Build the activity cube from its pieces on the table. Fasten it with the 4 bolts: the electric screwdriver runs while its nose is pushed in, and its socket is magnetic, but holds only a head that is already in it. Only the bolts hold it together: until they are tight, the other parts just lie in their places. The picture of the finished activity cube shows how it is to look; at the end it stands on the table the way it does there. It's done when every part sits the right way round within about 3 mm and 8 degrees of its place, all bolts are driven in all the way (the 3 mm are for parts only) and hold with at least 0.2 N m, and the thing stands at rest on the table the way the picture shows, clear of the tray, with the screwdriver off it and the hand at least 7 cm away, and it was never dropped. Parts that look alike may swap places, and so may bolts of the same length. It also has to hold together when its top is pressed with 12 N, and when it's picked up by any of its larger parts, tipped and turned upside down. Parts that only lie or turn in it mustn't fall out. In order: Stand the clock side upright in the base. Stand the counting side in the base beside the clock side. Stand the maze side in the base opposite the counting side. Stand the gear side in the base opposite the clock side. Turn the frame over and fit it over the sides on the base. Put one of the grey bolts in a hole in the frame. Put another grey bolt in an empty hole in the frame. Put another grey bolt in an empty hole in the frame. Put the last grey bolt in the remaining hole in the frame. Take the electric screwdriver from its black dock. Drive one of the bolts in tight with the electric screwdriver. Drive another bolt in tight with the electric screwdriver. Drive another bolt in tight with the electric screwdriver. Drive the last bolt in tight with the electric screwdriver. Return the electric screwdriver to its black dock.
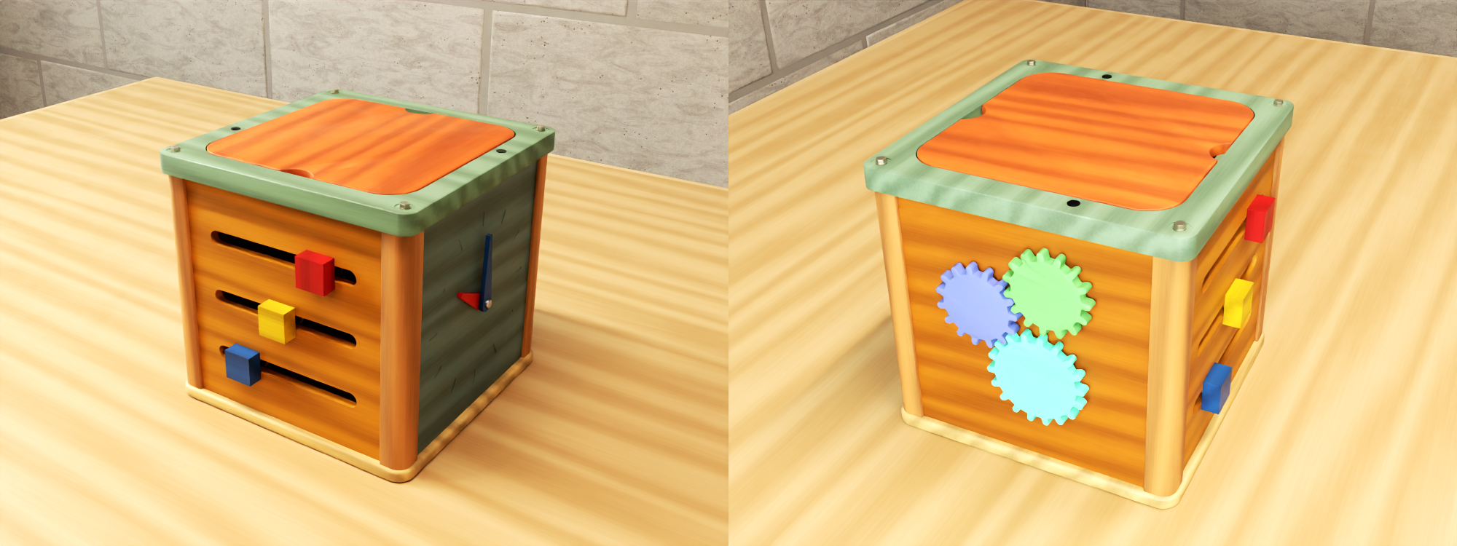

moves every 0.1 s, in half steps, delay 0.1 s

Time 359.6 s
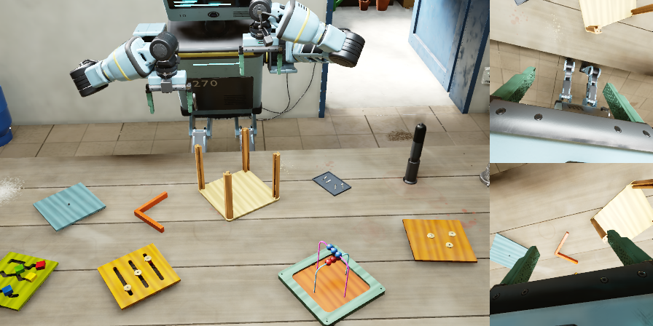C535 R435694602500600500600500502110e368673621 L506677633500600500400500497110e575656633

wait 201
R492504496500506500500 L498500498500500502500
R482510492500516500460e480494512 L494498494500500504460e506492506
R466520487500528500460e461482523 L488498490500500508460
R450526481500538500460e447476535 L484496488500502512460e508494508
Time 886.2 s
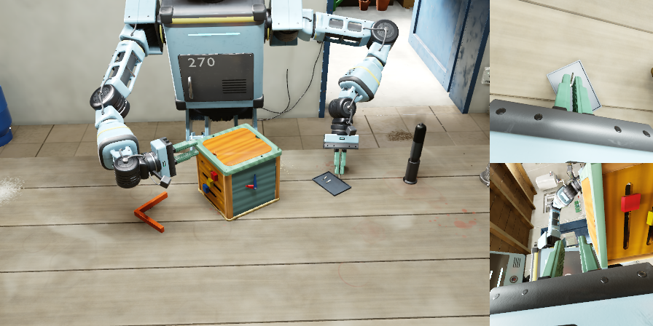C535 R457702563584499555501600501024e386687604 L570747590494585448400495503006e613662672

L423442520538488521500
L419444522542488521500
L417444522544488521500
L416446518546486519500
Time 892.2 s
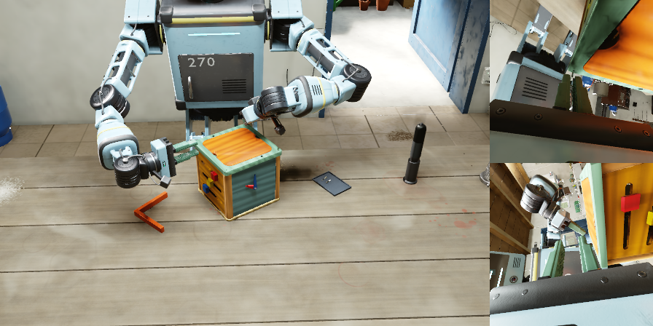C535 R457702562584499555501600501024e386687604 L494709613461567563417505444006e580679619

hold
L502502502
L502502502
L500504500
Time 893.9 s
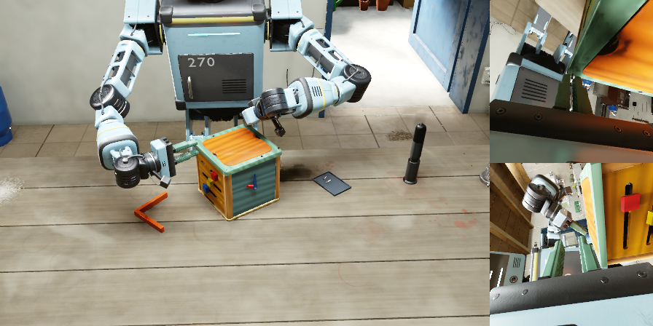C535 R457702562584499555501600501024e386687604 L494711613461567563417504444006e581680620

L500502500
hold
hold
hold
Le488544512
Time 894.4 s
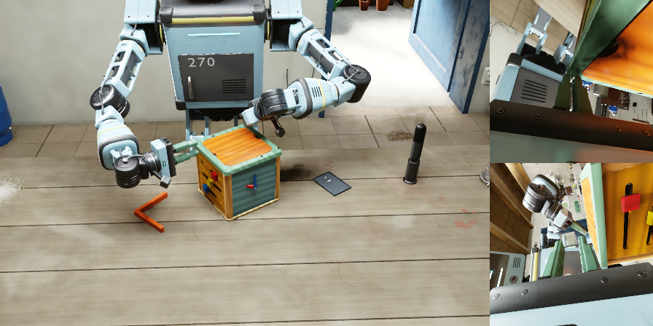C535 R457702562584499555501600501024e386687604 L494711613461567563417505444006e580680620

hold
hold
R500500500 L500500500
hold
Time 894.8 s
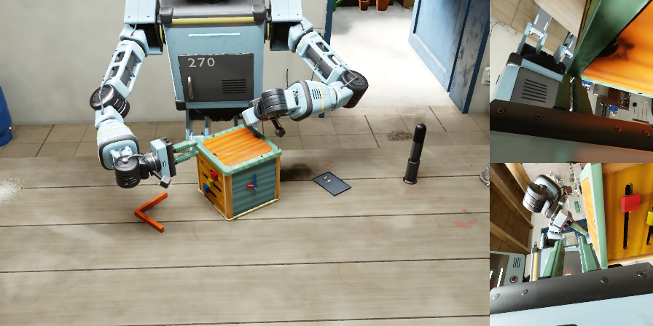C535 R457702562584499555501600501024e386687604 L494711613461567563417505444006e579686621

hold
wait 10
L500500500500500500514
L500500500500500500508
hold
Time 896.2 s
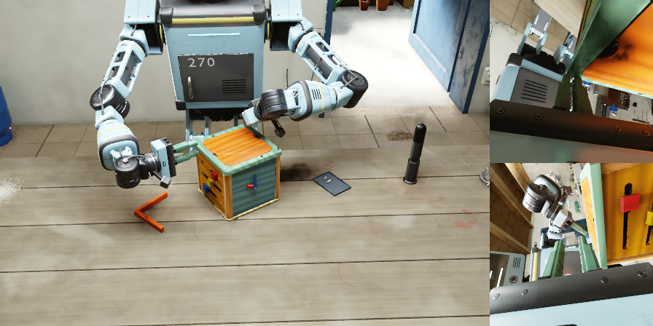C535 R457702563584499555501600501024e386687604 L494712613461567563417505444008e579686621

hold
hold
hold
L500498500
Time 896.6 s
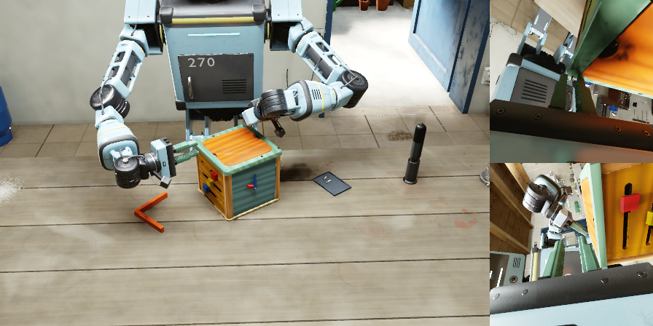C535 R457702563584499555501600501024e386687604 L494712613461567563417505444014e579686621

L502494498
L502486494
L504478492
L504472492
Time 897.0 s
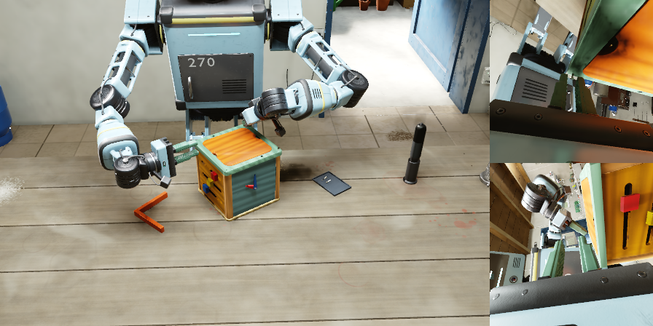C535 R458702563584499555501600501024e386687604 L494710613461567563417505444014e579685621

L504472492
L504472492
L504478492
L504486496
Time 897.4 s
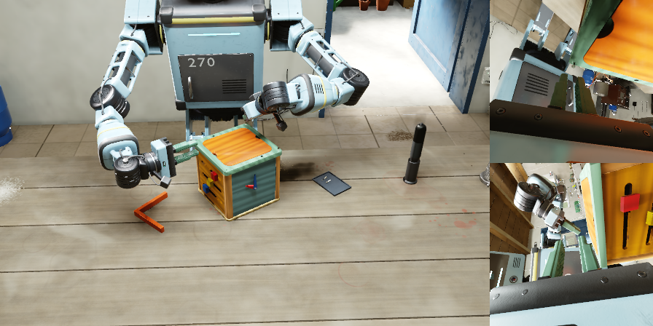C535 R457702563584499555501600501024e386687604 L495704611461567563417505444014e579683619

hold
hold
hold
hold
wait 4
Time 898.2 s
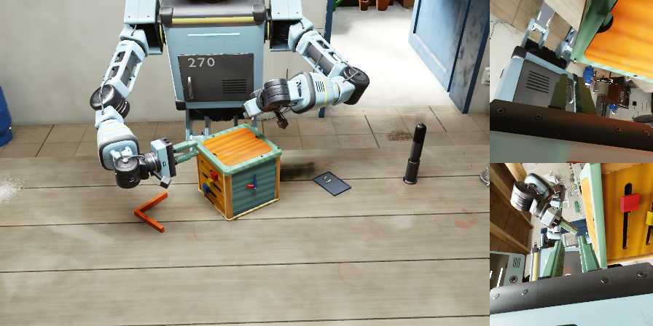C535 R457702563584499555501600501024e386687604 L496702610461567563417505444014e579682619

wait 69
L506502498496502504500
L514506496490504506497
L528512495480508512507
L540518495468514517500
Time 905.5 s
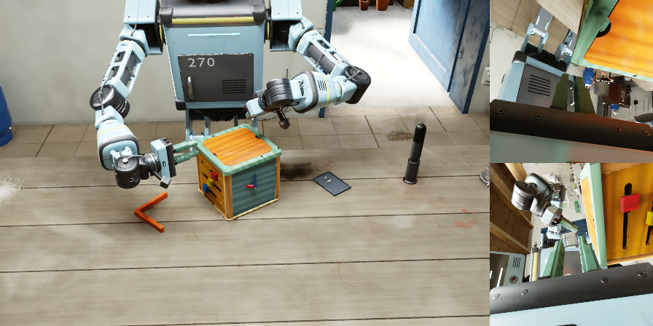C535 R457702563584499555501600501024e386687604 L498703610460569560416499446011e580682620

L554528493458518519500
L564534490451520521500
L568542490449524521500
L568548490448526519500
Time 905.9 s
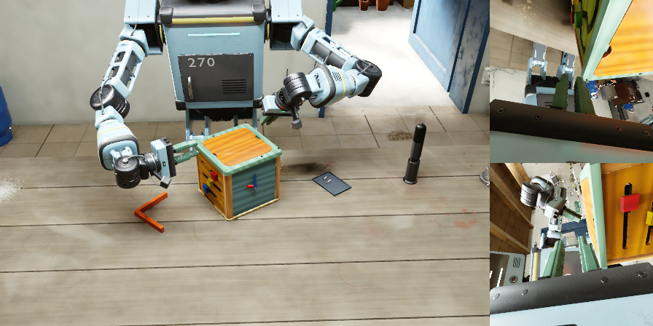C535 R457702563584499555501600501024e386687604 L511710608456580541412470464011e591681631

L568550490446528515500
L570550490444528511500
L570550492444530507500
L570552490446530505500
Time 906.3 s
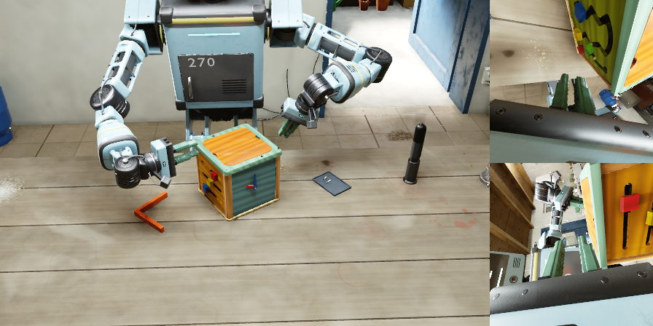C535 R457702563584499555501600501024e386687604 L526721606454587516412453499011e604678650

L568552488446530501500
L568552488444530497500
L568552488444530495500
L570552490446530491500
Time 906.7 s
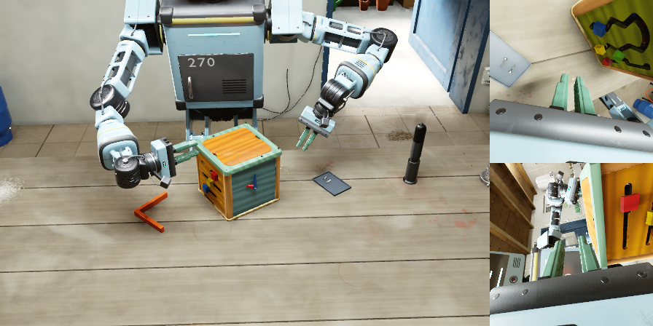C535 R457702563584499555501600501024e386687604 L541732603455588489416461538011e611668667

L568552490448528489500
L566552488450526487500
L554552489458520487500
L540552493470514489500
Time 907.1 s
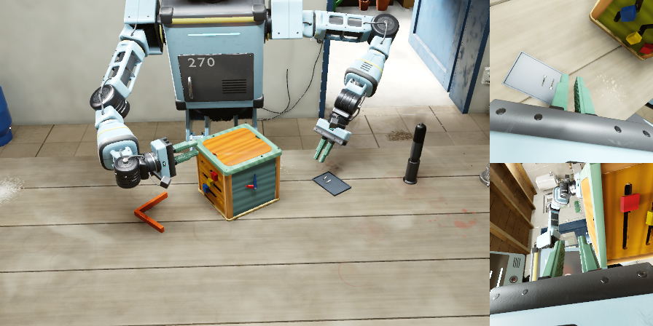C535 R457702563584499555501600501024e386687604 L556744601458584466425489565011e614658675

L524548497482508494500
L512544498490504496500
L504534500
L502520500
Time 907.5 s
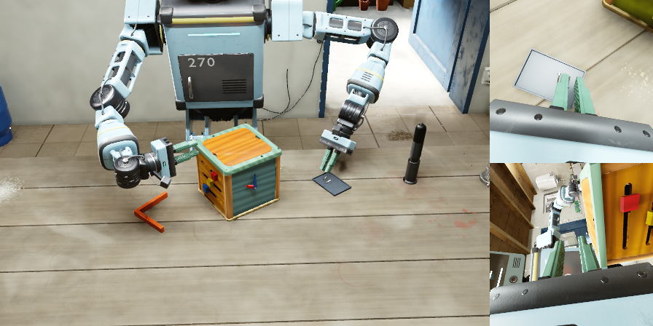C535 R458702563584499555501600501024e386687604 L560754600459581458429500570011e613661675

L500510500
L500504500
hold
hold
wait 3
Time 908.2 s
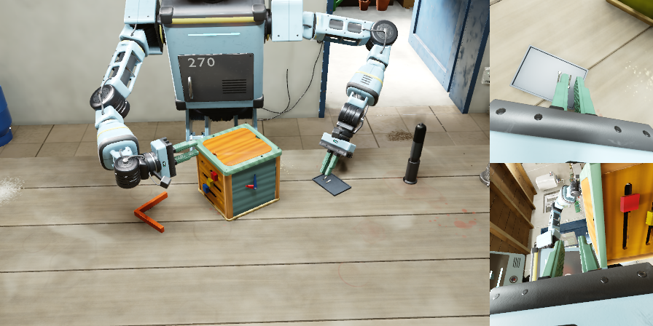C535 R457702563584499555501600501024e386687604 L560756600459581458428500570011e613663675

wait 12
L502502500
L502504500500502500500
L502508502
L502508502500504500500
